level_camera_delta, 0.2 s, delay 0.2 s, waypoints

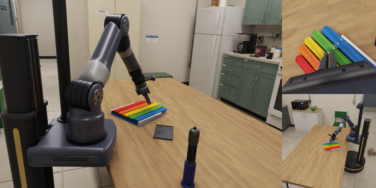R 66 445 1250, 41 90 15, 29 3 -96, 6. Base. Camera 522, 1 30 95, 100 -4 0

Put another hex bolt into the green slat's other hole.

R501517502500500500494 B499500500
